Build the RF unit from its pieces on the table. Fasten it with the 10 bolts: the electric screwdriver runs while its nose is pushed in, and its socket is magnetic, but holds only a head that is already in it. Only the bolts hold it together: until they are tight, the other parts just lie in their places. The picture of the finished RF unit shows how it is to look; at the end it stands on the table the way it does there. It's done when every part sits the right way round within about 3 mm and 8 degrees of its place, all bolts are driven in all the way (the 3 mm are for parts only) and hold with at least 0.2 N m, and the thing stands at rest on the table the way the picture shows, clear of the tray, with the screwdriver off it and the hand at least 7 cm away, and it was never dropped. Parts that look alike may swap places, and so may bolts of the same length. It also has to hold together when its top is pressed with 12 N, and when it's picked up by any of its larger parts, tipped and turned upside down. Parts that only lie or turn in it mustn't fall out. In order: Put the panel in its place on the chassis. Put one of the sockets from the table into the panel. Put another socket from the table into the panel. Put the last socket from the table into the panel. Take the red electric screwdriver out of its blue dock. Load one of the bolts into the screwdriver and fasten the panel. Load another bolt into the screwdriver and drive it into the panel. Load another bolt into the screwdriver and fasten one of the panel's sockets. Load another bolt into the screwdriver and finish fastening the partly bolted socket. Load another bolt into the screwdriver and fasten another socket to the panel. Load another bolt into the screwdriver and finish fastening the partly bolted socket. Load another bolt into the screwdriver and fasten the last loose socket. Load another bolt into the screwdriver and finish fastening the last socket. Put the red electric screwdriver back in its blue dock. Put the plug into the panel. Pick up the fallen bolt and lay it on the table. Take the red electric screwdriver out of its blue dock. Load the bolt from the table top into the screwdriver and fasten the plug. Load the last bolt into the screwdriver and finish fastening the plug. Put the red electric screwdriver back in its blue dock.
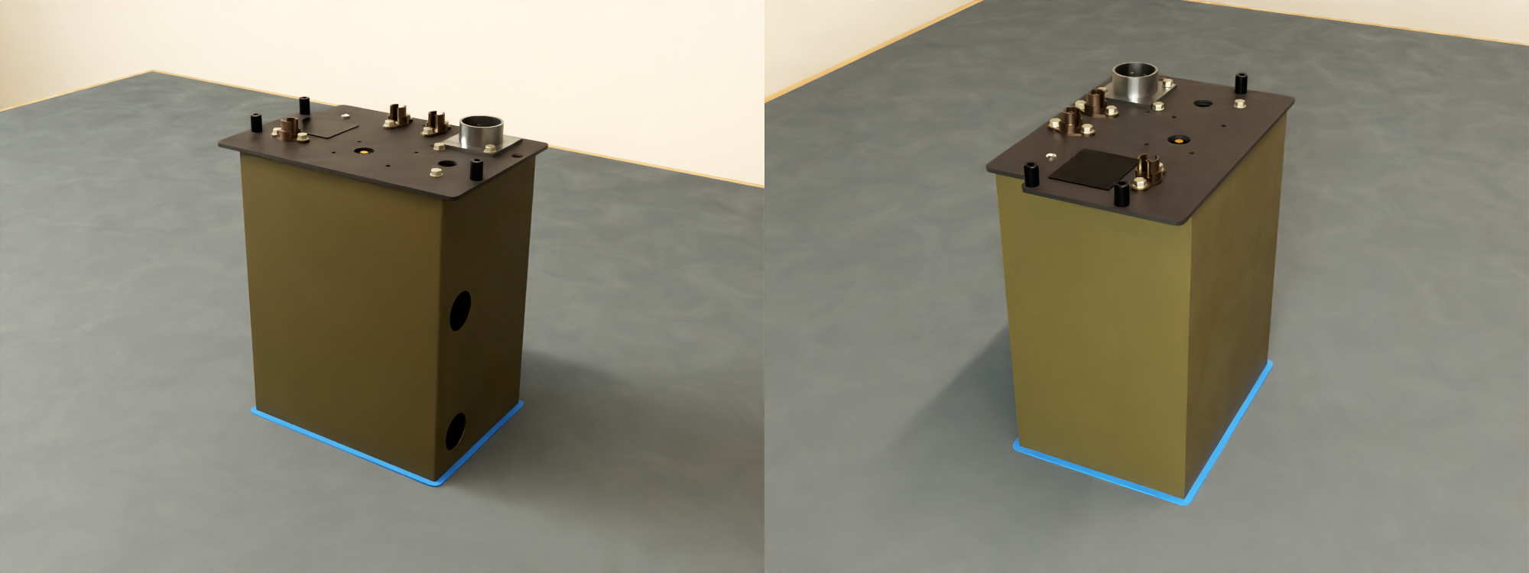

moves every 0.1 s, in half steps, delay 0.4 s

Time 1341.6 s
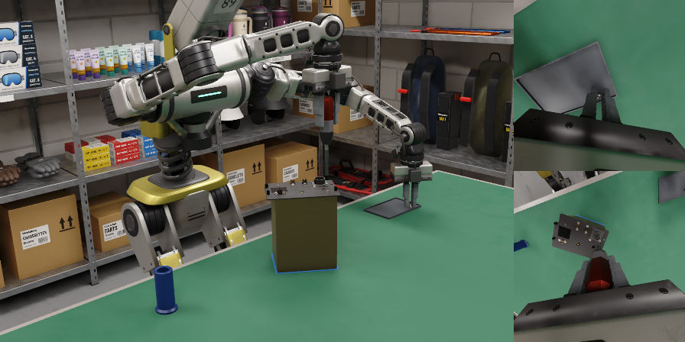C516 R536572601500600500581500558033e467532586 L607655679501600500600499506010e564575732

hold
hold
hold
L500500500502500500490
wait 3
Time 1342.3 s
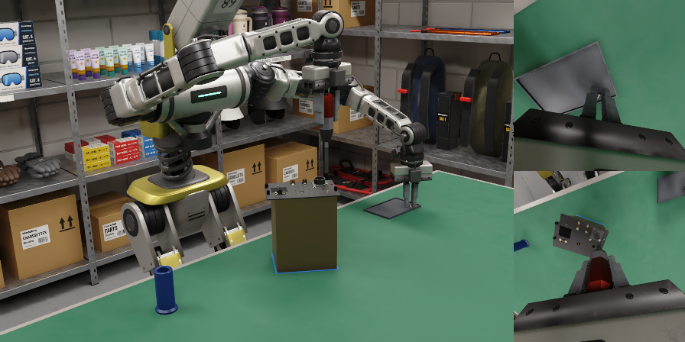C516 R536570601500600500581500559033e467531586 L607655679501600500600499506010e564575732

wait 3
L500496500
L498492500
L493490509
L486490518
L484498520
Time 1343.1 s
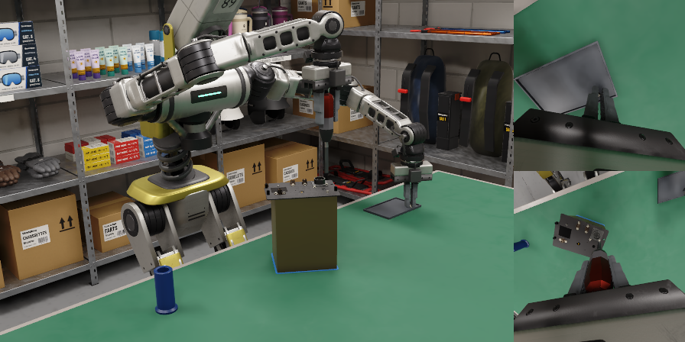C516 R536570601500600500581500558033e467531586 L607655679501600501600499506006e564575732

L487506514
L493510509
L498508502
L500506500
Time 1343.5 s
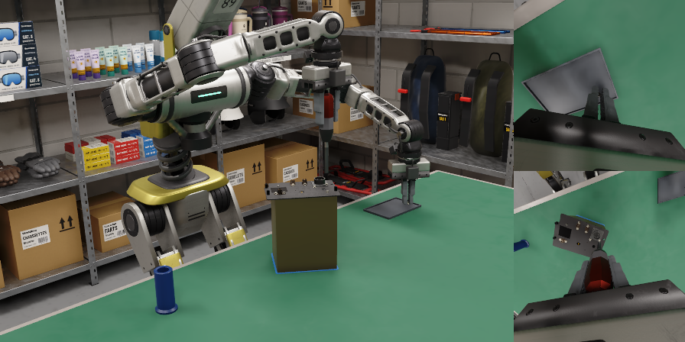C516 R536570601500600500581500558033e467531586 L605653681501600501600499506006e563573734

hold
L500500500
hold
hold
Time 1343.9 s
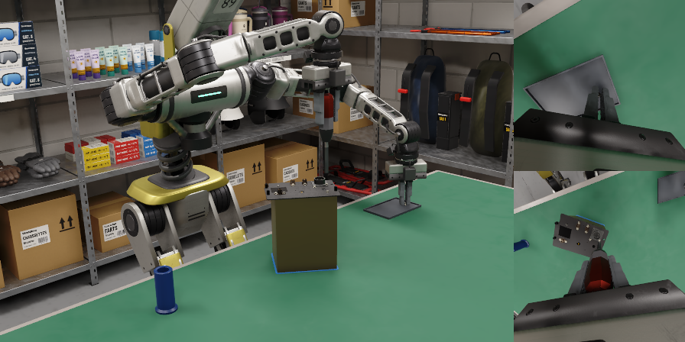C516 R536570601500600500581500558033e467531586 L604654683501600501600499506006e563573736

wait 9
L500500500500500500509
hold
L500500500500500500515
L500500500500500500504
hold
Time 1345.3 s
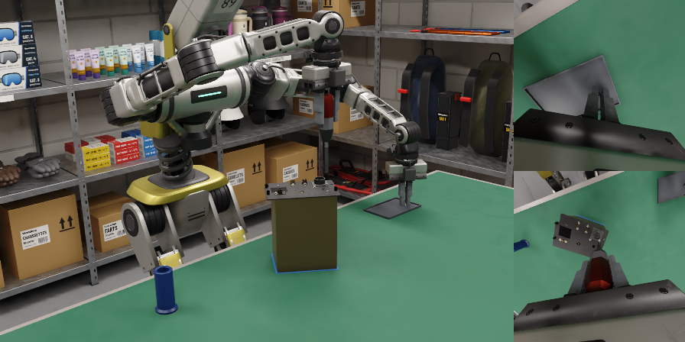C516 R536570601500600500581500558033e467531586 L604654683501600501600499506006e563573736

hold
hold
hold
hold
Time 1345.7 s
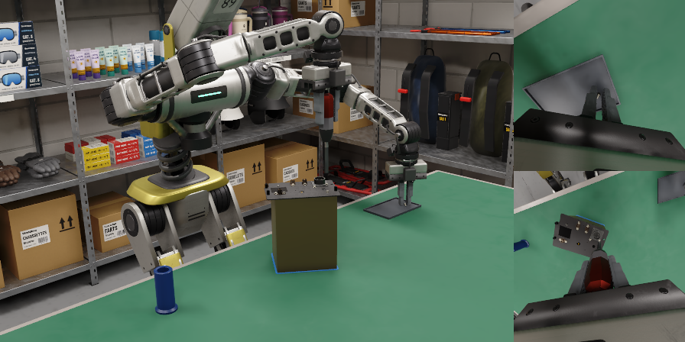C516 R536570601500600500581500558033e467531586 L604654683501600501600499506011e563573736

L500500500498500500504
L500498500
L500494500500500500500
L500490498500500500494
L499488494500502500500
L501488490500504500500
L501492488500506500500
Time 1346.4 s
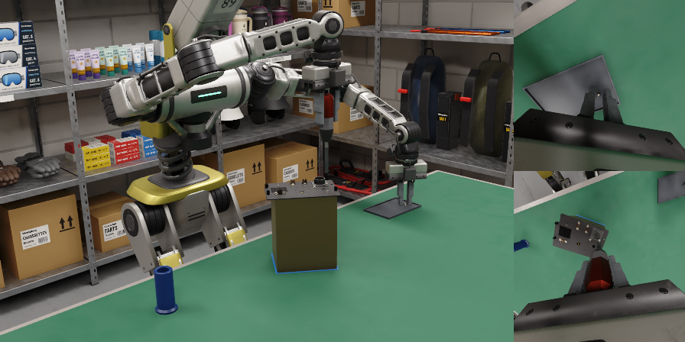C516 R536570601500600500581500558033e467531586 L604654683501600500600500506015e563573736

L501494488500506500500
L499496490500506500500
L499498492500506500500
L499500494
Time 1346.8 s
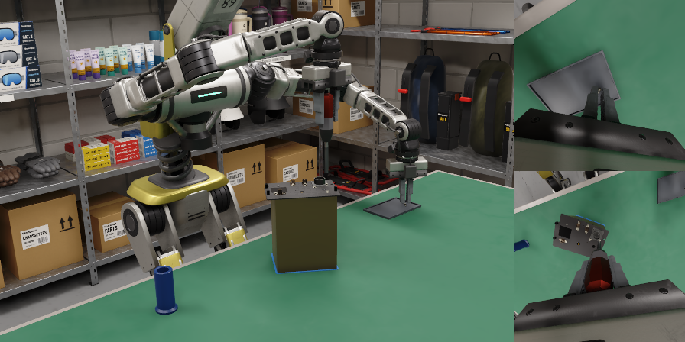C516 R536570601500600500581500558033e467531586 L604652681501600500600499504007e563573736

hold
hold
hold
hold
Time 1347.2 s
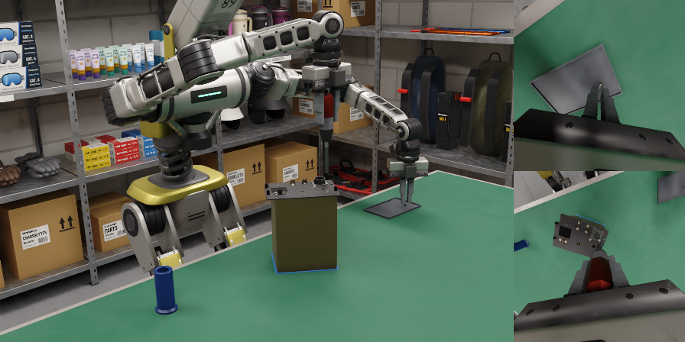C516 R536570601500600500581500558033e467531586 L604651679500600500600500499007e563573734

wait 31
L500504500
L500510498500496500500
L500514498
L500514496500496500500
L500512498
L500508500
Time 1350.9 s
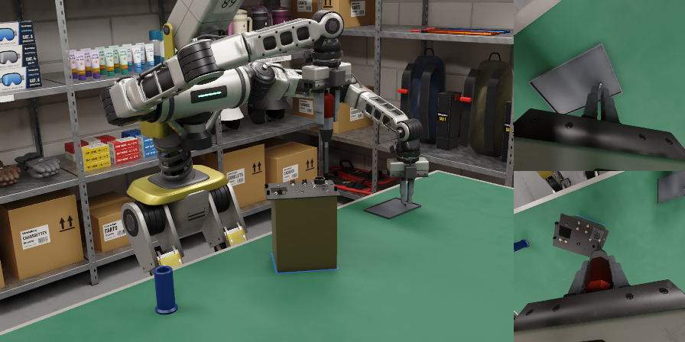C516 R536570601500600500581500558033e467531586 L604652679500600500600500499007e563573734

hold
hold
hold
hold
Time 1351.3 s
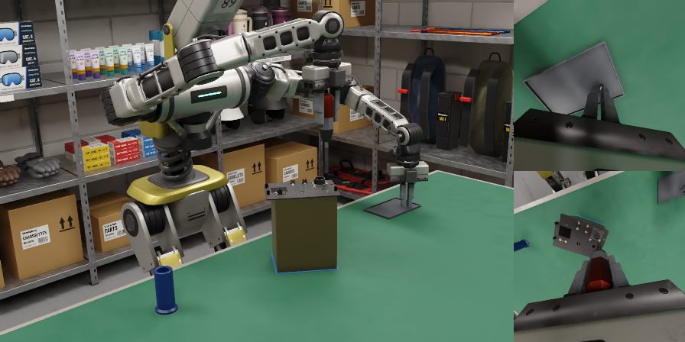C516 R536570601500600500581500558033e467531586 L604655678500600500600500502007e564575733

hold
hold
hold
L500502500500500500493
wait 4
L502498500
L502494500
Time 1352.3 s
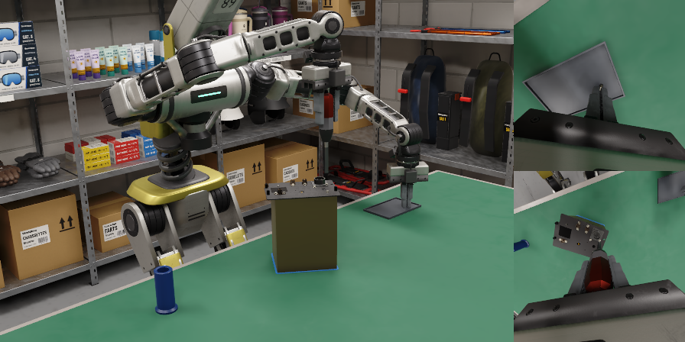C516 R536570601500600500581500558033e467531586 L604655678500600500600500502002e564575733

L502488500
L500484500
L500484500
L500488500
L498492500
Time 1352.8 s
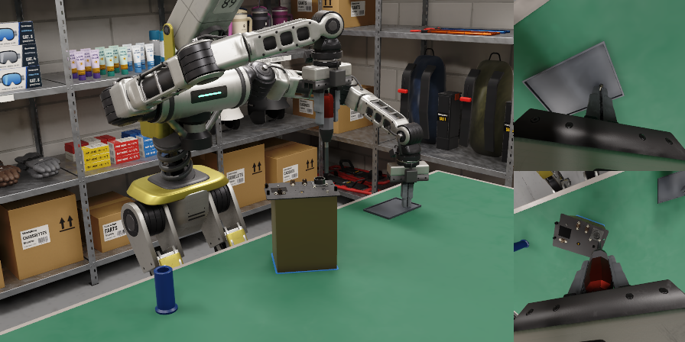C516 R536570601500600500581500558033e467532586 L604654678500600500600500502002e564575733

hold
L500500500
hold
hold
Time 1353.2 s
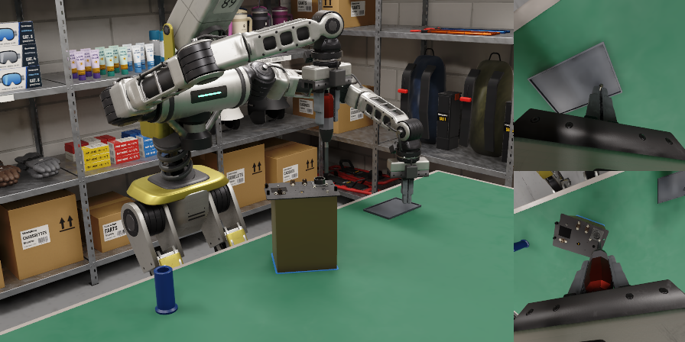C516 R536570601500600500581500558033e467531586 L604651678500600500600500502002e563574734

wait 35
R498496502 L500498500
R497492506 L498492498500502500500
R494486515 L494486497498508502500
R489482529 L487480491496518504500
R485482542 L478476486493530507500
R480488557 L467474480487546510500
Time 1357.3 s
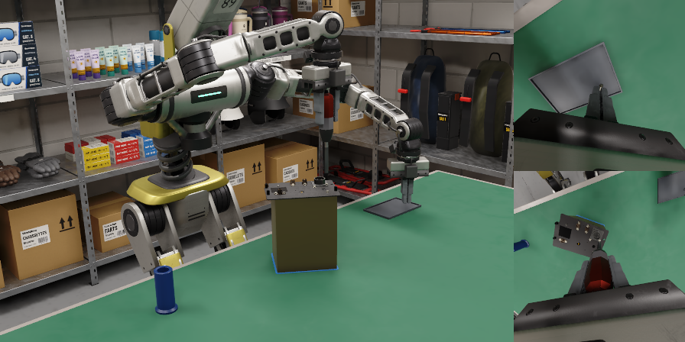C516 R536570601500600500581500558033e467531586 L604651678500600500600500502002e563573734

R475496567e493482507 L459474475483560512500
R474512571 L450478471477572513500
R473528567 L448480470473578511500
R478534555 L444482466471580509500
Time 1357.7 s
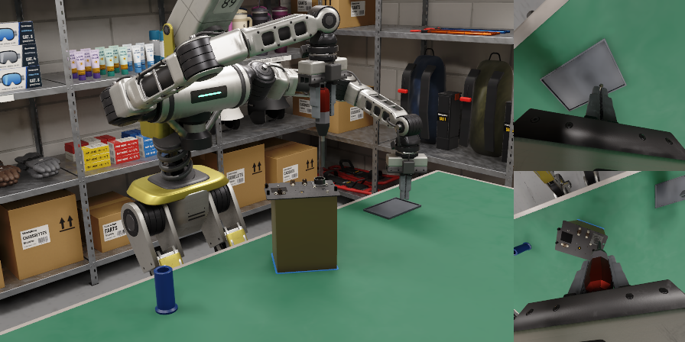C516 R534567606500600500581500558033e467529587 L601647677497600497599502489002e563572735

R486532540 L442480464467580508500
R491524527 L446478466462580506500
R494518517 L450480467460578503500
R497508508 L450480467458576501500
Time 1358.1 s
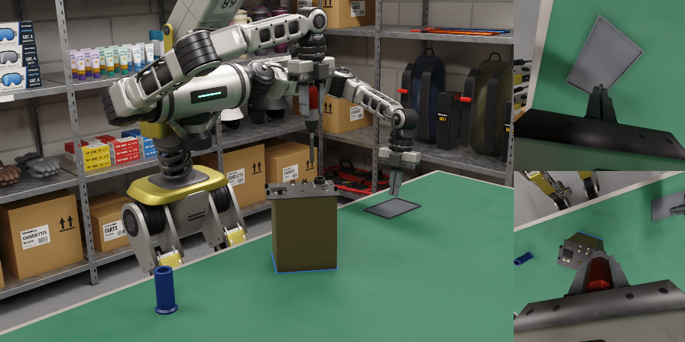C516 R529570621500600499581500558033e466527588 L591642671485598486581504441002e562571737

R500502502 L452476465455574497500
L450478465451572496500e502496500
L448482470449570494500
L448478472445568492500
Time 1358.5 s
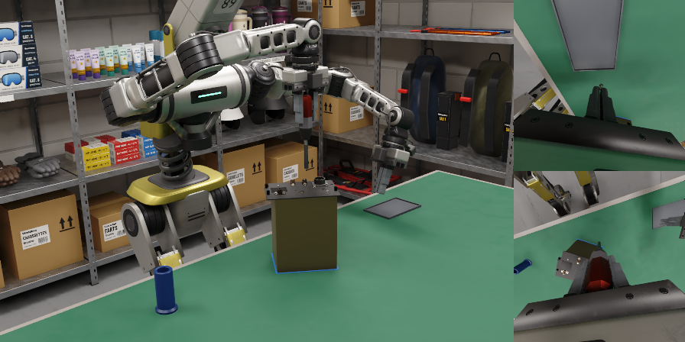C516 R526576628500600500581500558033e467529588 L579638663469592475534486407002e562570738

L449476474443566490500
L450476469440562489500
L452476467438560487500
L452478469436558483500
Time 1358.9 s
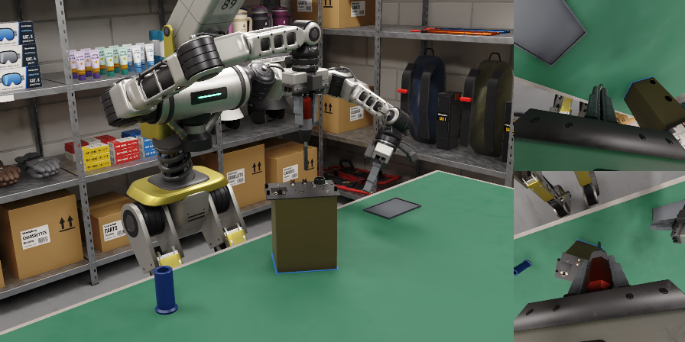C516 R527577628500600500581500558033e467530588 L569633656455582465483453414002e562570738

L450478469431554482500
L448476470429550482500
L448474470429546482500
L450474469427544478500
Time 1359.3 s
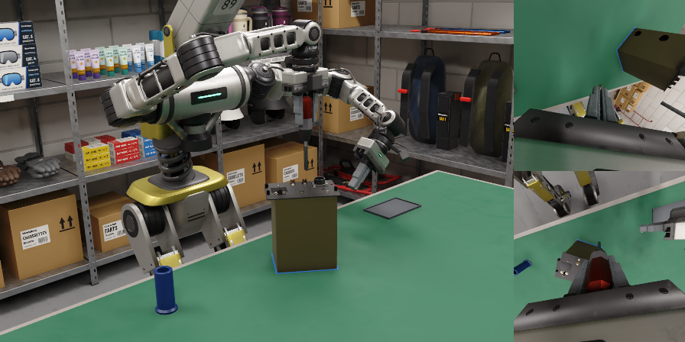C516 R526576628500600500581500558033e467530588 L558628650442568456446427458002e562572738

L454476471431538478500
L470486481456522487500
L491494493483508496500
hold
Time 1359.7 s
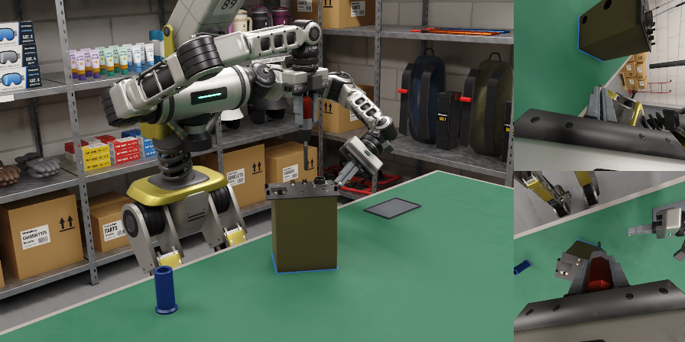C516 R526577628500600500581500559033e467530588 L547623643432552449431430520002e562574737

hold
hold
hold
hold
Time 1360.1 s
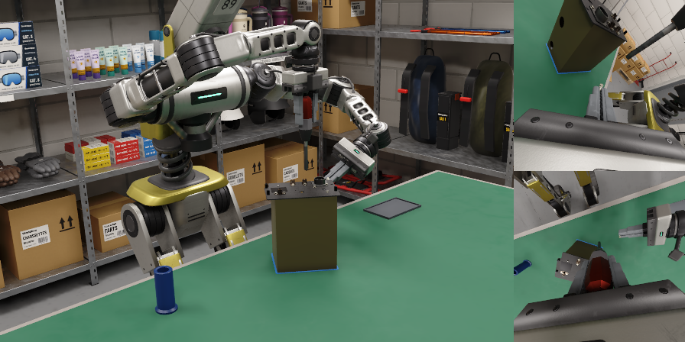C516 R526577628500600500581500558033e467530588 L540620639427542445432450553002e562577736

L494498499494502497500
L477490489467514490500
L459482478442524483500
L455482473437524481500
L459486473448518484500
L461492478462512488500
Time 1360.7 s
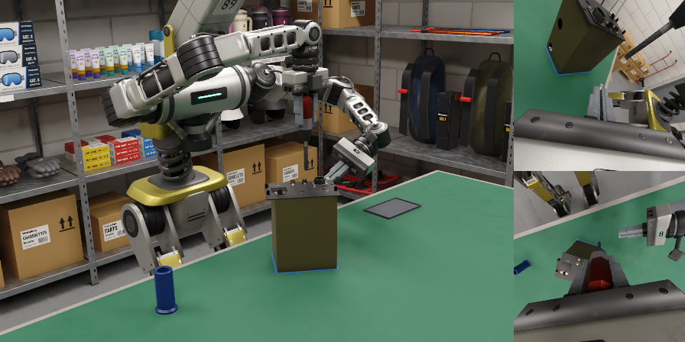C516 R527577628500600500581500558033e467530588 L540619639427540445432454557002e562577736

L468496482475508493500
L476500485485504496500
L483504490
L489504493
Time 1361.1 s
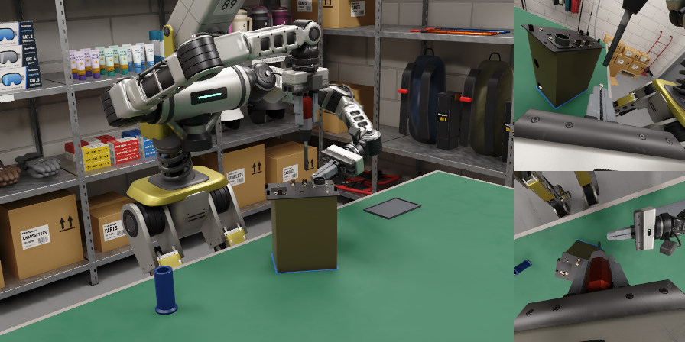C516 R526577628500600500581500558033e467530588 L530616633422526443440491579002e561583734

L491500495
hold
L500500500
hold
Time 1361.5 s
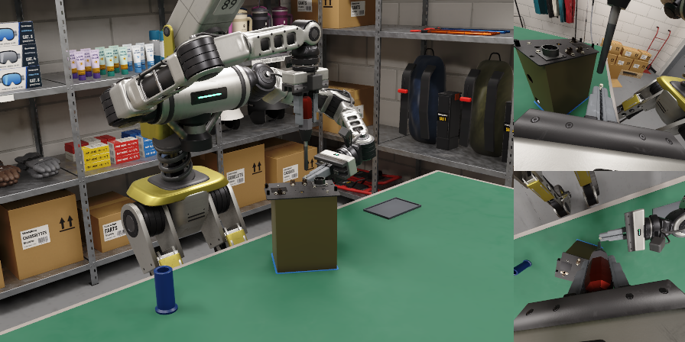C516 R526577628500600500581500558033e467530588 L526616630421524443441500581002e561587732

hold
hold
hold
hold
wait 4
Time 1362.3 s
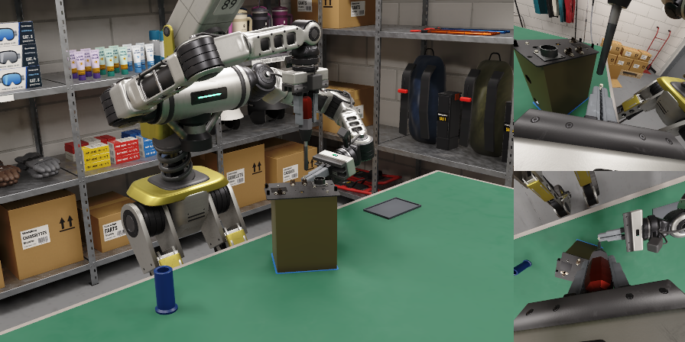C516 R526577628500600500581500558033e467530588 L525616630421524443441500581002e561587731

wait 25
R498502502
R498508502
R496514504
R495518507
R495516507
R498510502
R500504500
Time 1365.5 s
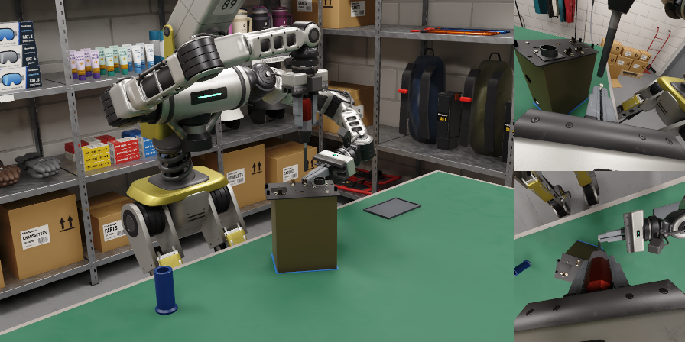C516 R526578628500600500581500558033e467530588 L525616630421524443441500581002e561587731

R500502500
hold
hold
R500500502 L500498500
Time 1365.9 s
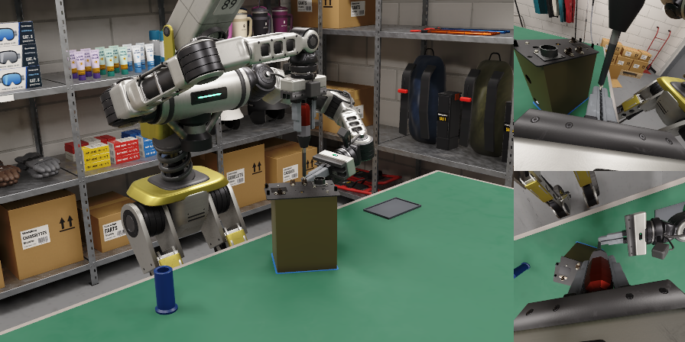C516 R525581629500600500581500558033e467531587 L525616630421524443441500581002e561587731

hold
R498500502
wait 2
R500500498
R502502498
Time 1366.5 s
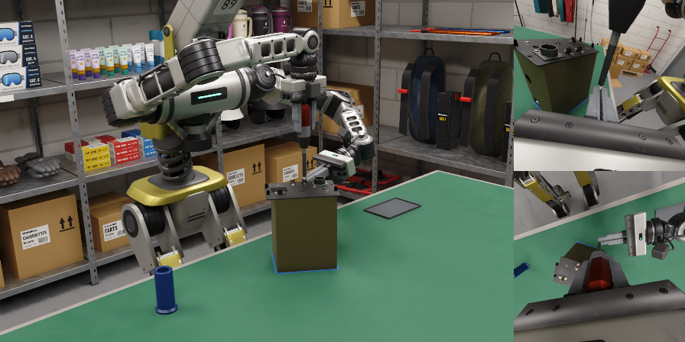C516 R526582629500600500581500558033e467532587 L525616630421524443441500581002e561587731

R502502498
R502502500
R502502502
R500502502
hold
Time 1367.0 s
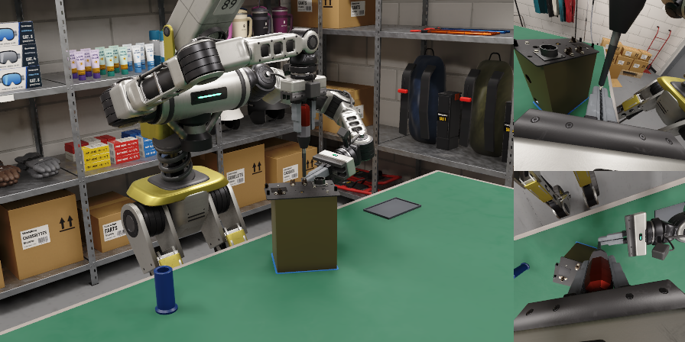C516 R525582629500600500581500559033e467532587 L525616630421524443441500581002e561587731

R498502500
hold
hold
hold
